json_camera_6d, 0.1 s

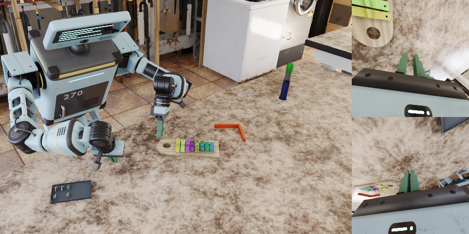R -241 166 1279, 7 51 85, -100 -2 9, 4. L -68 71 1371, -10 98 16, -13 15 -98, 16. Base. Camera 915, 3 -85 -53
{"right": {"position": [-0.241, 0.166, 1.279], "rotation": [-0.064, 0.857, -0.511, -0.996, -0.021, 0.089], "gripper": 0.004}, "left": {"position": [-0.068, 0.071, 1.371], "rotation": [0.987, 0.115, -0.109, -0.125, 0.148, -0.981], "gripper": 0.016}, "base": [0.000, 0.000, 0.000]}

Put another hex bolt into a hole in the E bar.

{"right": {"position": [-0.202, 0.145, 1.297], "rotation": [-0.105, 0.907, -0.408, -0.991, -0.060, 0.123], "gripper": 0.000}, "left": {"position": [-0.098, 0.064, 1.357], "rotation": [0.984, 0.124, -0.125, -0.134, 0.065, -0.989], "gripper": 0.016}, "base": [0.000, 0.000, 0.000]}
